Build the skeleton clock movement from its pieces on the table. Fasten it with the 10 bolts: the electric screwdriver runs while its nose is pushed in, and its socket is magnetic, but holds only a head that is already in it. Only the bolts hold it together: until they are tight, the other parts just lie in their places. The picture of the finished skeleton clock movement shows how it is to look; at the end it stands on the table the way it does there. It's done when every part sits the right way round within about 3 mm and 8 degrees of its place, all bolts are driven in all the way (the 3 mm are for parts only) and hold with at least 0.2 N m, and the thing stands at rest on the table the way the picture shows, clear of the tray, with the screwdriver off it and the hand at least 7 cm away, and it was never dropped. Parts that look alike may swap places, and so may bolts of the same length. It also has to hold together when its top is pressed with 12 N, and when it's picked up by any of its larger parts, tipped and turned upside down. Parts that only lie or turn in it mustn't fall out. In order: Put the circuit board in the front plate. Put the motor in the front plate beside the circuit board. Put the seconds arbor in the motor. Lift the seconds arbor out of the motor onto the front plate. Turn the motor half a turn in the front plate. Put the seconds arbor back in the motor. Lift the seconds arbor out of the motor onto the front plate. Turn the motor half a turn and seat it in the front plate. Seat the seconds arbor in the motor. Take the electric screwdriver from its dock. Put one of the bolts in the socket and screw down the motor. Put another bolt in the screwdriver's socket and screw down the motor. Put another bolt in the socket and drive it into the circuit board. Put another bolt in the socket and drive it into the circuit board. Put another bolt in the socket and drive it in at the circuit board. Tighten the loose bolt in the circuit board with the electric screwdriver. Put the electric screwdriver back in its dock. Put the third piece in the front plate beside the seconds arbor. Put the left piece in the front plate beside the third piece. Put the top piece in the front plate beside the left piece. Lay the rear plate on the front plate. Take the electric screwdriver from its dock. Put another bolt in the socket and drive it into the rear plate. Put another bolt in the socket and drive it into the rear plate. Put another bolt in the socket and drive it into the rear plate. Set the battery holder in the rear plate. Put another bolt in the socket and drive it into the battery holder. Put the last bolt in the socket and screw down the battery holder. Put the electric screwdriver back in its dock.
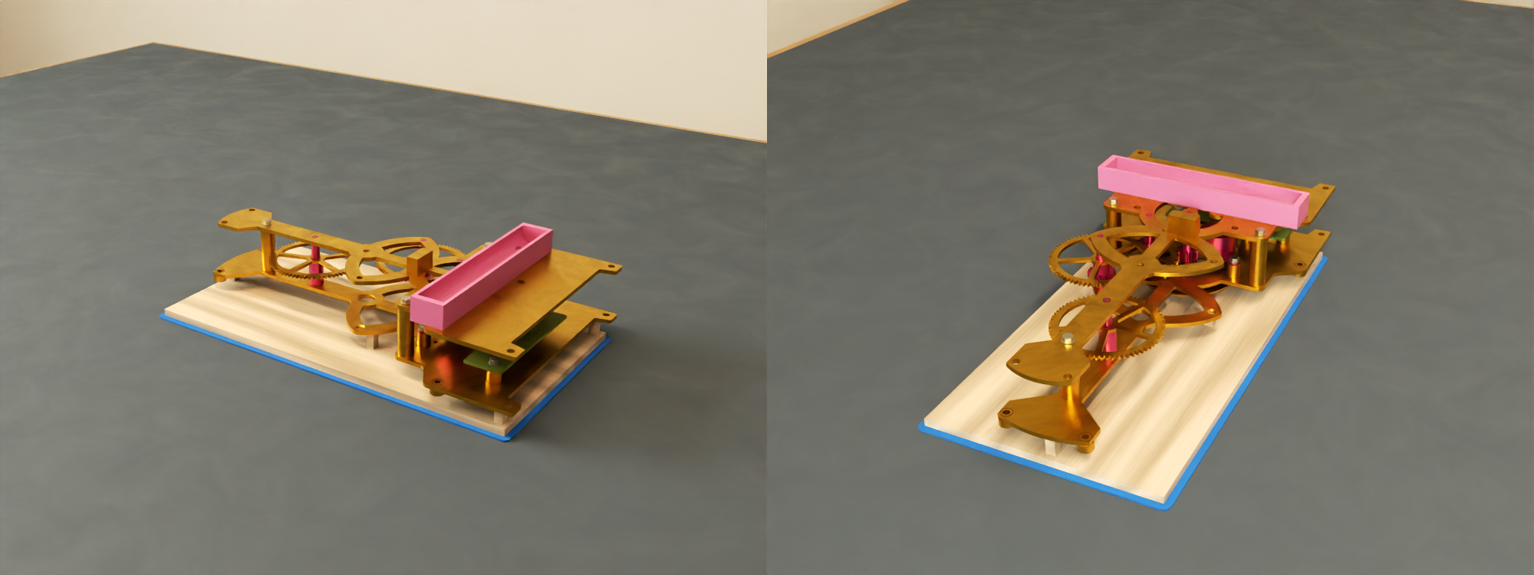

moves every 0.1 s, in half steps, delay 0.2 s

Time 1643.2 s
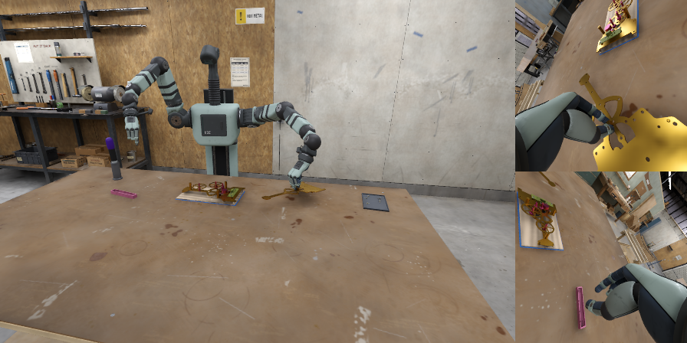C519 R363574558499600501531501405009t513524604i513554605m506537562r492534555e372492640 L541615523514599508581484557000t513469605i514455605m506462552r491464547e533545597

hold
hold
hold
hold
hold
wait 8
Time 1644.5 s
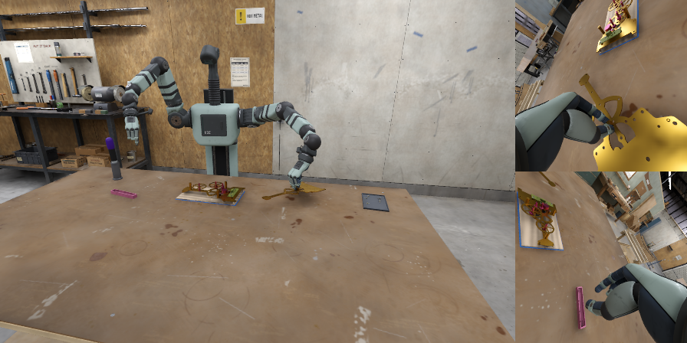C519 R363574558499600501531501405009t513524604i513554605m506537562r492534555e372492640 L541615523514599508581484557000t513469605i514455605m506462552r491464547e533545597

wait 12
R500500503t500497500i500503500 L494494503
R506500500500502500500t500496500i500504500 L487490504501504499500t504475488
R511502497500504500500i500504500 L480484506501506499500
R518506495500506500500 L473480505500506500500t504476488
R524508495500506500500 L465478505500508500500
R534508494499508499500 L458474507501512499500
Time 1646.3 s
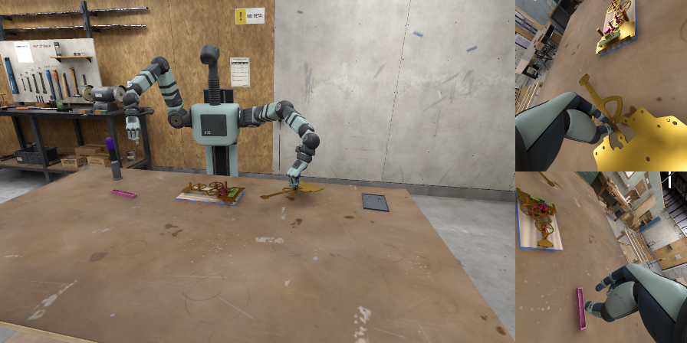C519 R366575557498600501529501404015t513520604i513558605m506537562r492534555e374492639 L537613523514599509583483554000t513469604i514454605m506462552r491464547e532542598

R539510491499510499500 L452470507501514499500
R545512491500510500500 L445466505503514500500
R548512491500512500500 L438466507503516500500
R548510491500512500500 L435468510503516500500
R548508491499512499500 L437468511503516500500
